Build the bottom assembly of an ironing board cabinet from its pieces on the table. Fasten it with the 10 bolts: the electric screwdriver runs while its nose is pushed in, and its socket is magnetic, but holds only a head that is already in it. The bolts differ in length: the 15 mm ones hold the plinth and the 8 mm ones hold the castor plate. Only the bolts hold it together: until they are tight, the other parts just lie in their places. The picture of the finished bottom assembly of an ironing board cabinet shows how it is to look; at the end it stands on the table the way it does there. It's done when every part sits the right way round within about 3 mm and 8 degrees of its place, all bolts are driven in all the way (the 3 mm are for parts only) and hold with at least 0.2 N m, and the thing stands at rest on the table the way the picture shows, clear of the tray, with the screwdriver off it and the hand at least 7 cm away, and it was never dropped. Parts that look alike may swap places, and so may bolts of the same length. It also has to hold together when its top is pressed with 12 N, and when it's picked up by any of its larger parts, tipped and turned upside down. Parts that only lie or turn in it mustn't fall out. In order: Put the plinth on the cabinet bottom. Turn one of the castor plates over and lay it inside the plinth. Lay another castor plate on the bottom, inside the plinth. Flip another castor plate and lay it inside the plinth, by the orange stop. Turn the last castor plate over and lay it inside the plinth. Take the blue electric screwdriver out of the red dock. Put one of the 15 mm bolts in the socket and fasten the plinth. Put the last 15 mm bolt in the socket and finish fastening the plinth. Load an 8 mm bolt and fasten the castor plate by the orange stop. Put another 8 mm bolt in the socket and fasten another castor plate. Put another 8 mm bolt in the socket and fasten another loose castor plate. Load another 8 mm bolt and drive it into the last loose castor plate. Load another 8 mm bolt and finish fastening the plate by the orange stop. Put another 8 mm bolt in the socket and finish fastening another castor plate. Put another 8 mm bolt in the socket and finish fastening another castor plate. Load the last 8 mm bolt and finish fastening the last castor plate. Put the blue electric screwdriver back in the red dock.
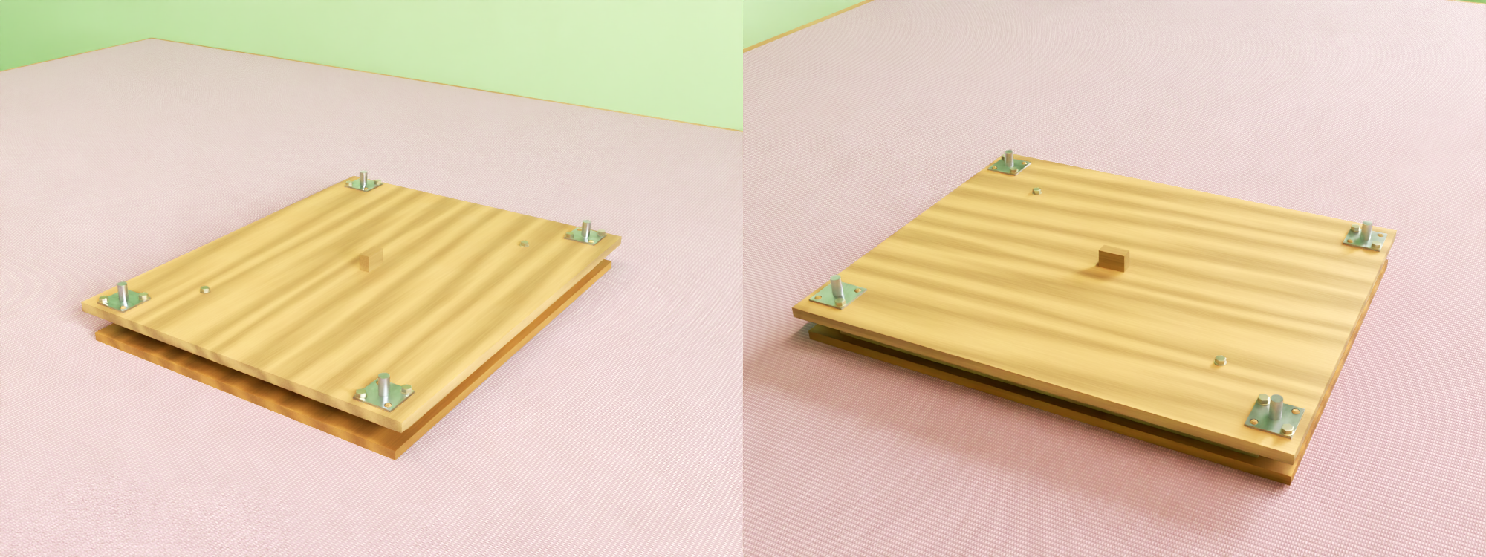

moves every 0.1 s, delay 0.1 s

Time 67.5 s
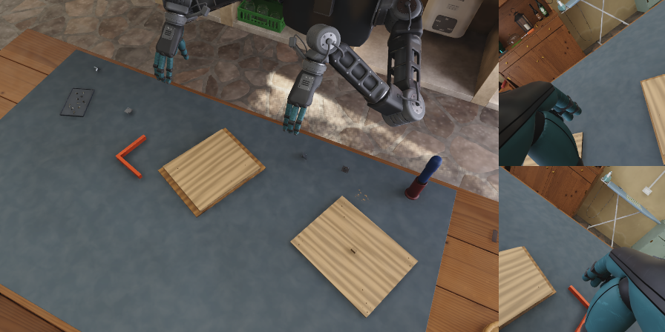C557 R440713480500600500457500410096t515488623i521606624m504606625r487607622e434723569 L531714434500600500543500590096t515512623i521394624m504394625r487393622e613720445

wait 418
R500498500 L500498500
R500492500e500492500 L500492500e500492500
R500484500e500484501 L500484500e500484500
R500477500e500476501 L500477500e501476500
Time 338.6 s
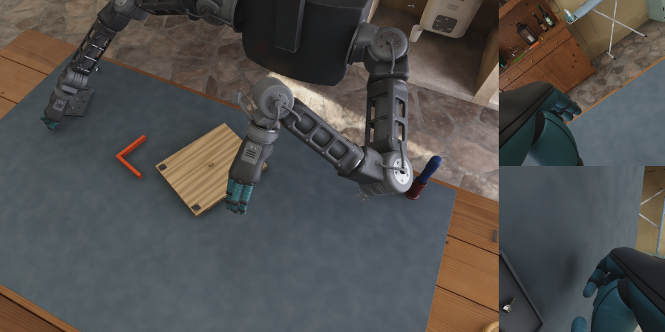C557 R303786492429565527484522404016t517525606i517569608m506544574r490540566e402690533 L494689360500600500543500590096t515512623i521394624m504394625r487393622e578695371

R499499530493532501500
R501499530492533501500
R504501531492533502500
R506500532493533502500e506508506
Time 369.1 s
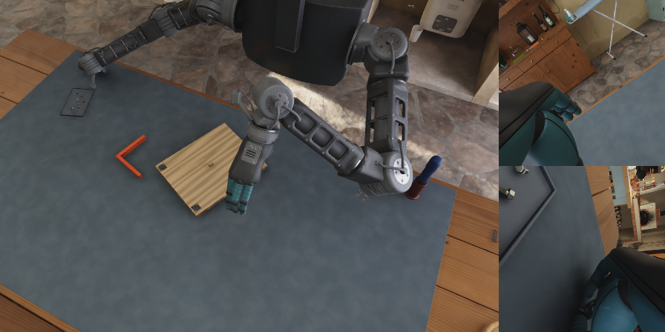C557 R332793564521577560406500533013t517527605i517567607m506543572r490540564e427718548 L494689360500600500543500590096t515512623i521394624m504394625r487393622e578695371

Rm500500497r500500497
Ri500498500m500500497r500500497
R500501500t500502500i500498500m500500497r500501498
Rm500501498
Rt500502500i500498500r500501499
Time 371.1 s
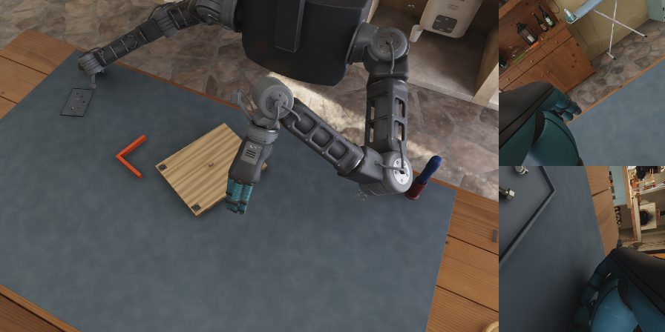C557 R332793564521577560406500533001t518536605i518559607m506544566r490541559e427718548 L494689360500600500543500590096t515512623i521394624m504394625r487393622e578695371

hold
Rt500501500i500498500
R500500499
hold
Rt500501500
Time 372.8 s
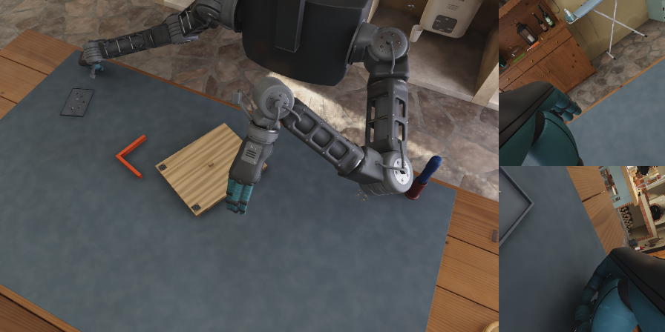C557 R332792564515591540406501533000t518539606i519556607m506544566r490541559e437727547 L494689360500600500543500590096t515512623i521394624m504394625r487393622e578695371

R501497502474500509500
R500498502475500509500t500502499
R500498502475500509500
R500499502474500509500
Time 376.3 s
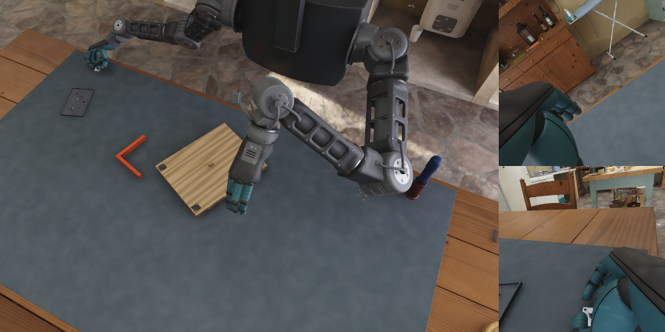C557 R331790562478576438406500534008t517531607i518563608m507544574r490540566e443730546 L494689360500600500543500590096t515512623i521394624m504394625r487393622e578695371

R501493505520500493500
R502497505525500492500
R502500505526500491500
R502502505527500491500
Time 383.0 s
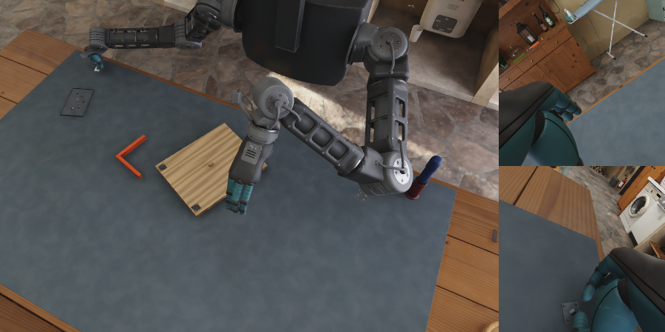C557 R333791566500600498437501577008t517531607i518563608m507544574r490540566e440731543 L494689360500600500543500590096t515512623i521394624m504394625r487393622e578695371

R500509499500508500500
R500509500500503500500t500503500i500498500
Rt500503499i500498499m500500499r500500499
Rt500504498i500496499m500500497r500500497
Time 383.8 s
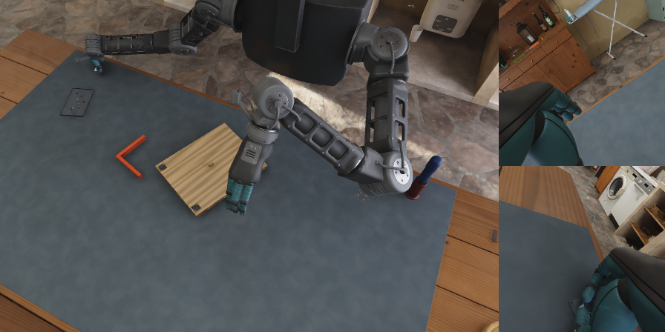C557 R332794565499600499449500586001t517535605i518559606m507544570r490541562e436732538 L494689360500600500543500590096t515512623i521394624m504394625r487393622e578695371

Rt500502500i500498500m500500497r500500497
Rm500500497r500501497
Rt500502500i500498500m500500497
Rm500501498
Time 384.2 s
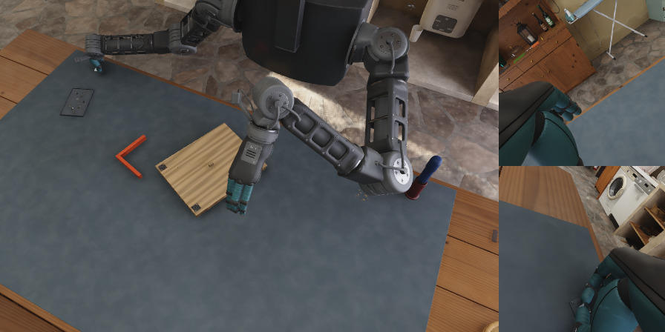C557 R332794565499600499449500586000t517537605i519557606m507544566r490541558e436732538 L494689360500600500543500590096t515512623i521394624m504394625r487393622e578695371

Rt500502499r499501499
Ri500499500
hold
Ri500498500
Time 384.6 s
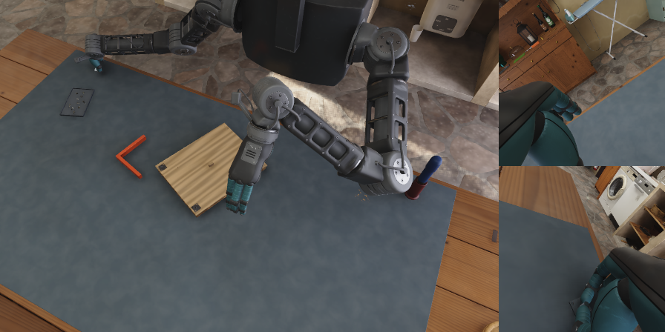C557 R332794565499600499449500586000t517538605i519557606m507545565r489542557e436732539 L494689360500600500543500590096t515512623i521394624m504394625r487393622e578695371

Rt500502500
hold
hold
Rt501503499i500498499
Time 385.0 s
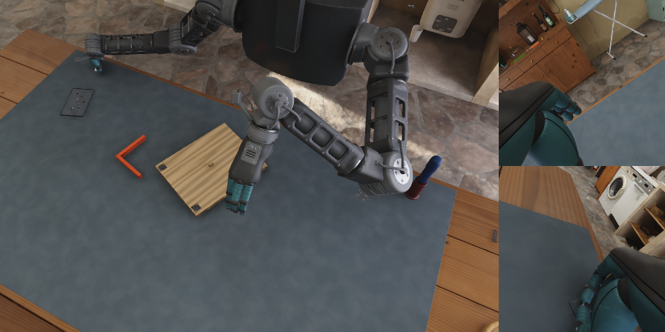C557 R332794565499600499449500586000t517538605i519556607m507545565r489542557e436732539 L494689360500600500543500590096t515512623i521394624m504394625r487393622e578695371

hold
hold
hold
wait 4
R500499500
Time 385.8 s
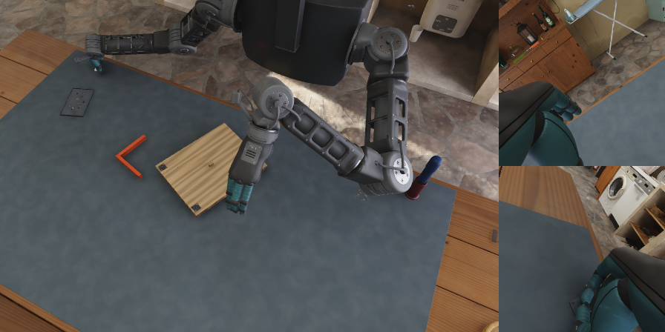C557 R332794565499600499449500586000t518538605i519556607m507545565r489542557e436732539 L494689360500600500543500590096t515512623i521394624m504394625r487393622e578695371

R501494500
R501487500
R501481500
R500479500
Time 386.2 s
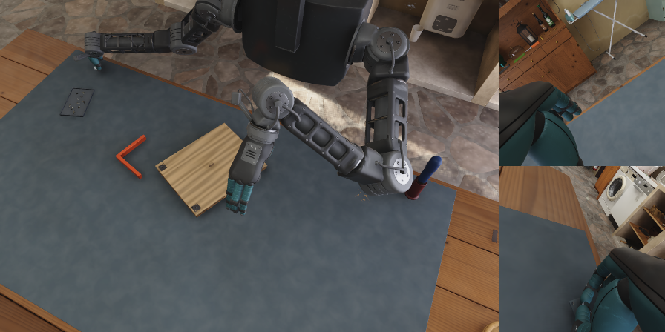C557 R333791565499600499449500586000t518538605i519556607m507545565r489542557e437732539 L494689360500600500543500590096t515512623i521394624m504394625r487393622e578695371

R500483500
R500489500
R500494500
hold
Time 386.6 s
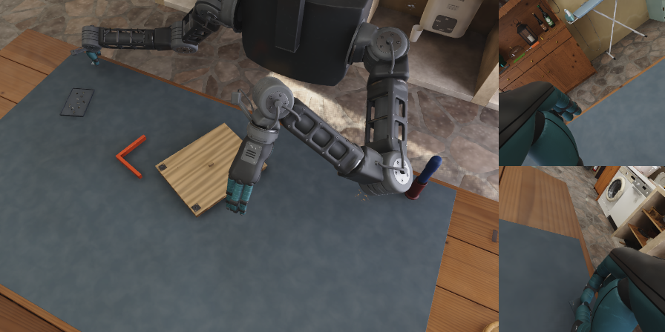C557 R333785565499600499449500586000t518538605i519556607m507545565r489542557e438732541 L494689360500600500543500590096t515512623i521394624m504394625r487393622e578695371

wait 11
Ri501497499
hold
hold
hold
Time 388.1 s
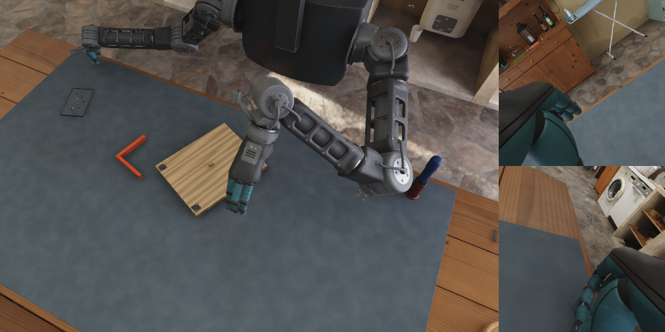C557 R333784565499600499449500586000t518538606i519556607m507545565r489542557e438732541 L494689360500600500543500590096t515512623i521394624m504394625r487393622e578695371

hold
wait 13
Ri500497498
hold
hold
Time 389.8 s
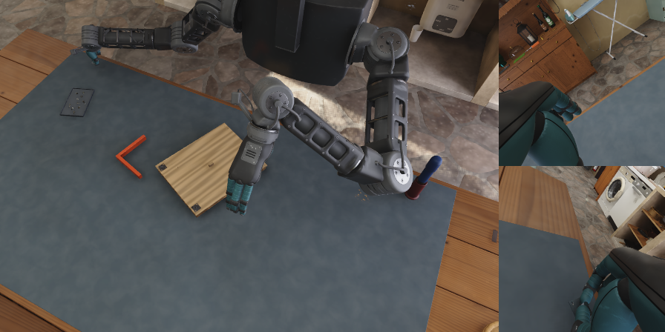C557 R333784565499600499449500586000t518538606i519556607m507545565r489542557e438732541 L494689360500600500543500590096t515512623i521394624m504394625r487393622e578695371

Rt500503500
hold
hold
hold
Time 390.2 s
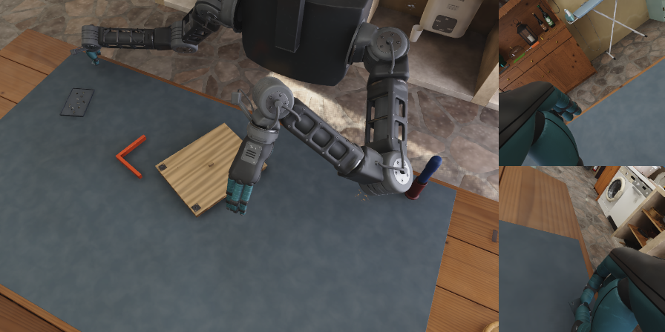C557 R333784565499600499449500586000t517538606i519556607m507545565r489542557e438732541 L494689360500600500543500590096t515512623i521394624m504394625r487393622e578695371

hold
hold
Rt501503498
hold
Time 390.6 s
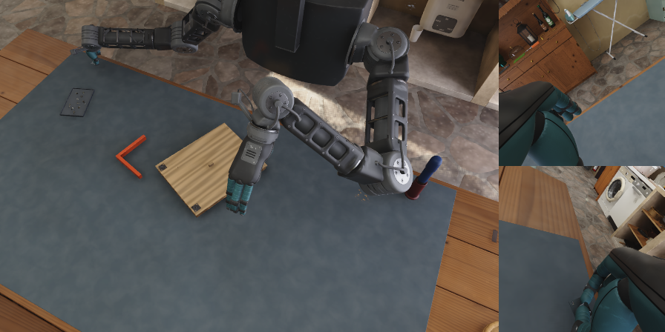C557 R333784565499600499449500586000t517538607i519556607m507545565r489542557e438732541 L494689360500600500543500590096t515512623i521394624m504394625r487393622e578695371

hold
hold
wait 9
Rt500502499
hold
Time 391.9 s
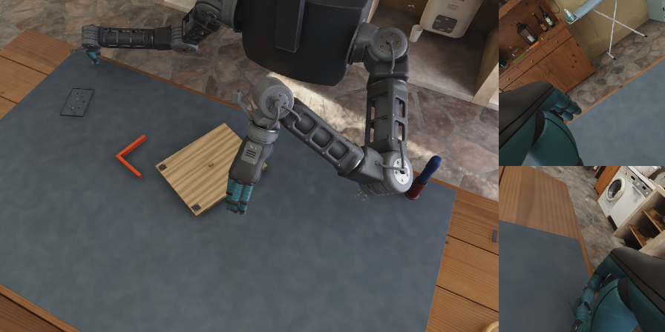C557 R333784565499600499449500586000t518538606i519556607m507545565r489542557e438732541 L494689360500600500543500590096t515512623i521394624m504394625r487393622e578695371

Rt500503499
hold
hold
hold
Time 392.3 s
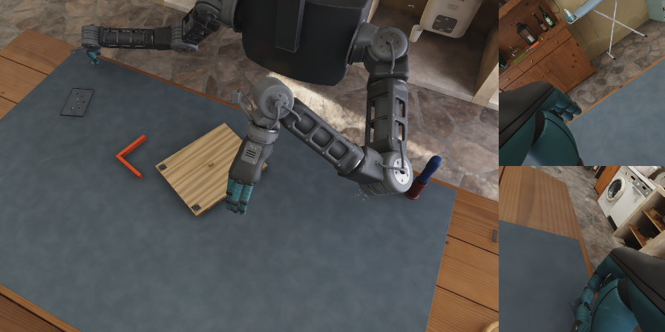C557 R333784565499600499449500586000t517538606i519556607m507545565r489542557e438732541 L494689360500600500543500590096t515512623i521394624m504394625r487393622e578695371

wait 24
Ri500497499
hold
hold
hold
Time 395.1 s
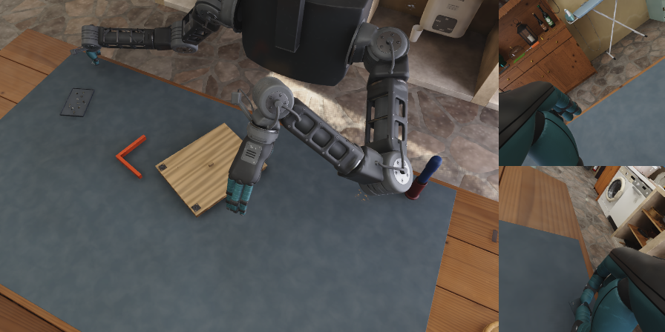C557 R333784565499600499449500586000t517538606i519556607m507545565r489542557e438732541 L494689360500600500543500590096t515512623i521394624m504394625r487393622e578695371

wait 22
Ri501497498
hold
hold
hold
hold
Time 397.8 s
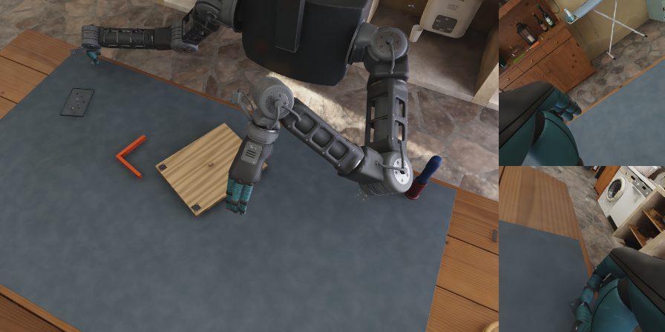C557 R333784565499600499449500586000t517538606i519556607m507545565r489542557e438732541 L494689360500600500543500590096t515512623i521394624m504394625r487393622e578695371

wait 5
Ri500497499
hold
hold
hold
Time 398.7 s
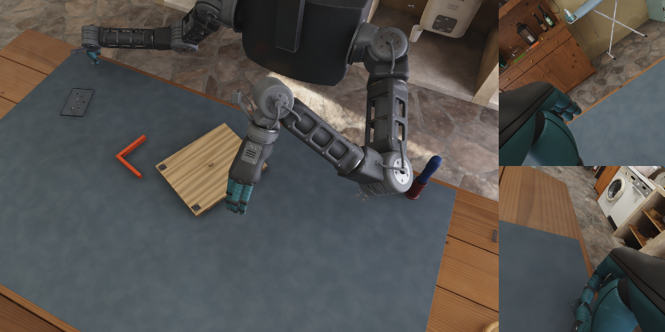C557 R333784565499600499449500586000t517538606i519556607m507545565r489542557e438732541 L494689360500600500543500590096t515512623i521394624m504394625r487393622e578695371

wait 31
Ri501496498
hold
hold
hold
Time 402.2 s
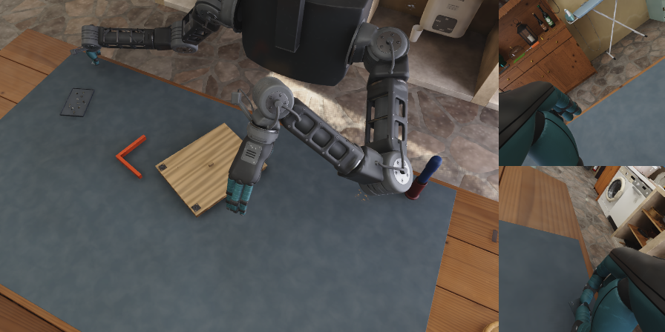C557 R333784565499600499449500586000t517538606i519555607m507545565r489542557e438732541 L494689360500600500543500590096t515512623i521394624m504394625r487393622e578695371

hold
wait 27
Ri500497498
hold
hold
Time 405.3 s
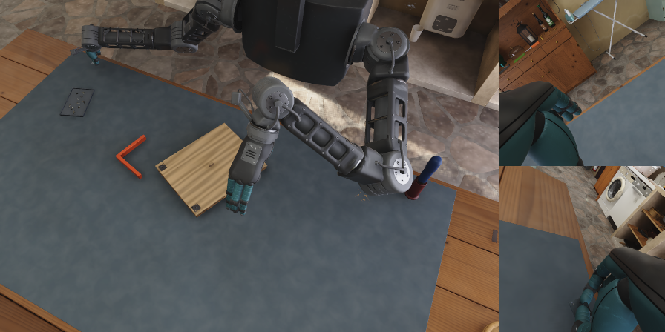C557 R333784565499600499449500586000t517538606i519555607m507545565r489542557e438732541 L494689360500600500543500590096t515512623i521394624m504394625r487393622e578695371

hold
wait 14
R500500495503497501500
R500500485508491502500
R501500474513485502500
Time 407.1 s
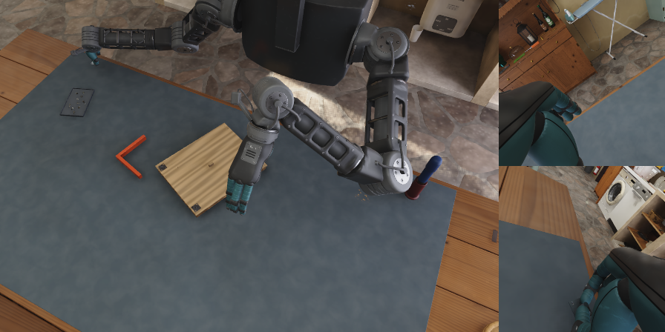C557 R332784564498600502446497584000t517538606i519555607m507545565r489542557e438732541 L494689360500600500543500590096t515512623i521394624m504394625r487393622e578695371

R501498464517479503500
R501498458519475505500
R502498454518473507500e520502511
R503499452515473508500
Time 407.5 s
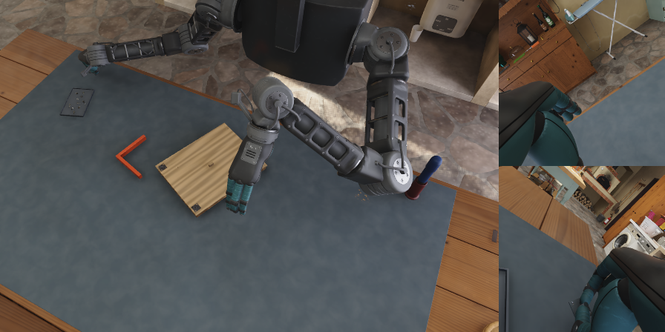C557 R332783550489596525424475561000t517538606i519555607m507545565r489542557e445734542 L494689360500600500543500590096t515512623i521394624m504394625r487393622e578695371

R504498450513472508500
R505497448511470509500
R507497449509469509500e515494516
R508497450507469508500
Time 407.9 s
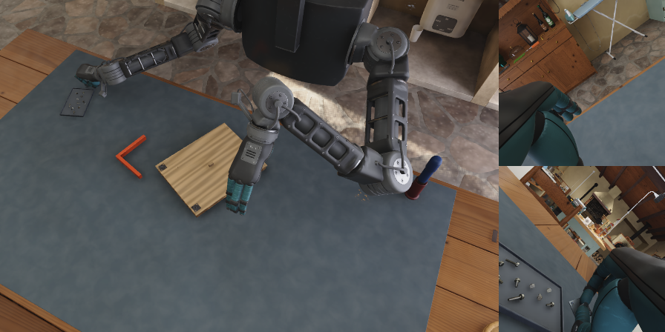C557 R333782529465588533412457520000t517538606i519555607m507545565r489542557e453734547 L494689360500600500543500590096t515512623i521394624m504394625r487393622e578695371

R507496451505469508500
R507496450504468507500
R510497451504468506500e499487515
R512496453505467505500
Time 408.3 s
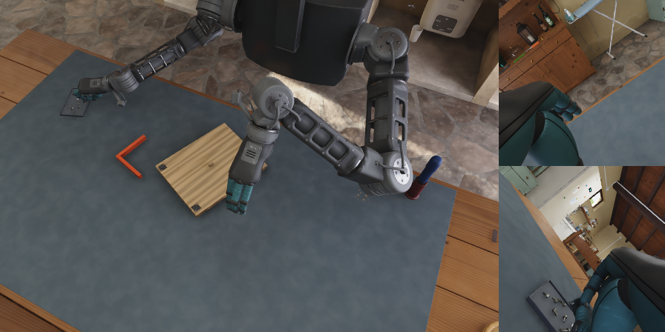C557 R336780507444581519418448476000t517538606i519555607m507545565r489542557e457731553 L494689360500600500543500590096t515512623i521394624m504394625r487393622e578695371

R512496454505467504500
R513496455505467503500
R514497455505468502500
R516498457506468502500
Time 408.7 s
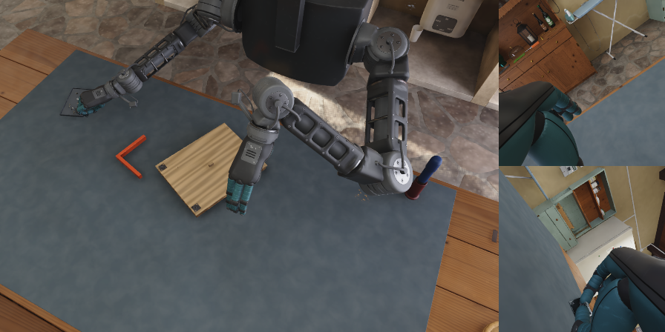C557 R342779487436577497441448439000t517538606i519555607m507545565r489542557e454725558 L494689360500600500543500590096t515512623i521394624m504394625r487393622e578695371

R518500459507467502500
R520501460507467501500
R522502461507468501500
R524501462508468502500
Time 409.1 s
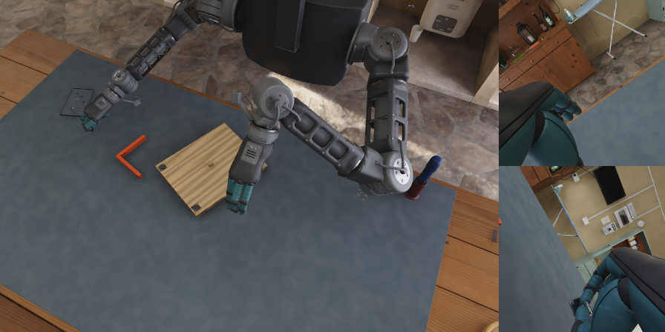C557 R350779469440576475477454414000t517538606i519555607m507545565r489542557e444719560 L494689360500600500543500590096t515512623i521394624m504394625r487393622e578695371

R526500464508468502500
R527500467508468502500e470485490
R528501470508468503500
R531501473508468503500
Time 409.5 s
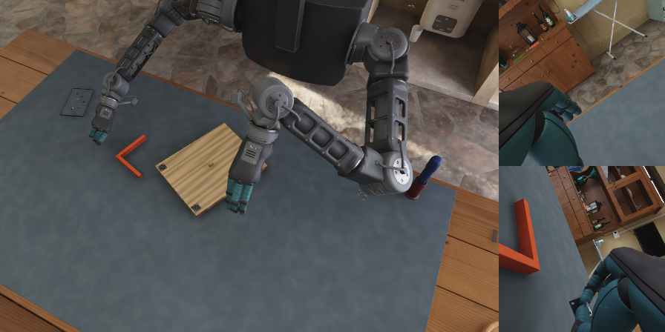C557 R362780454453578460520465409000t517538606i519555607m507545565r489542557e432712557 L494689360500600500543500590096t515512623i521394624m504394625r487393622e578695371

R532499475508469503500
R533497479508469503500
R535497482507468504500
R538498486507468504500
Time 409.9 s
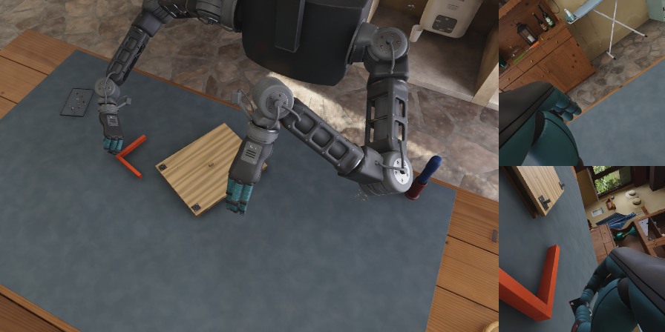C557 R377780444469581451560477424000t517538606i519555607m507545565r489542557e420705551 L494689360500600500543500590096t515512623i521394624m504394625r487393622e578695371

R539497490507468503500t501503498
R539496494507468503500
R539497498507468503500
R541498501507468503500t500503499e485491481
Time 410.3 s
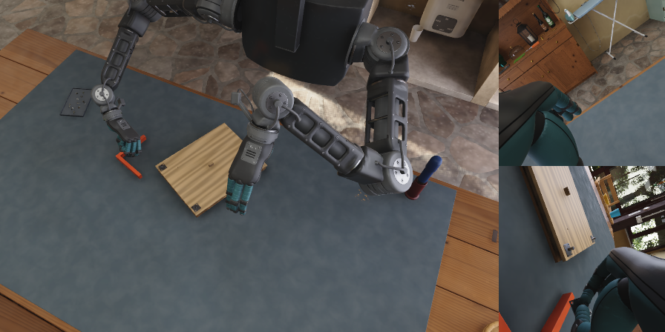C557 R394779440488585449590487457000t518539606i519555607m507545565r489542557e411699544 L494689360500600500543500590096t515512623i521394624m504394625r487393622e578695371

R543497504507468502500
R545497508507468501500
R545498513507468501500
R546499517507468501500
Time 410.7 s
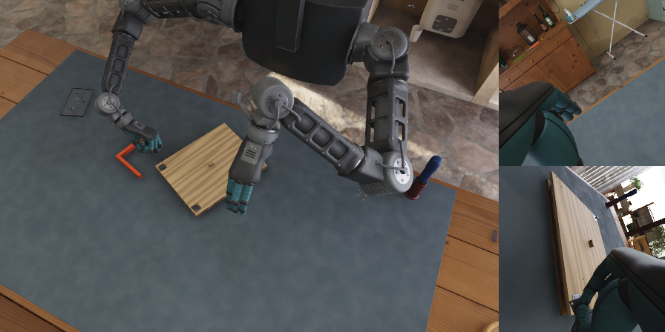C557 R412778443507590456600492501000t517539606i519555607m507545565r489542557e405695537 L494689360500600500543500590096t515512623i521394624m504394625r487393622e578695371

R547499519507469501500
R548501520508470501500
R548502520508470501500
R548502521508470502500
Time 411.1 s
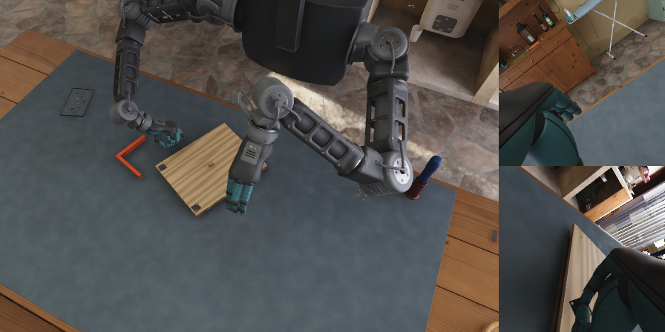C557 R432778451521594472590492543000t517539606i519555607m507545565r489542557e404699532 L494689360500600500543500590096t515512623i521394624m504394625r487393622e578695371

R548501523507470504500
R548502524507470505500
R548503525506470507500
R548503525505471509500
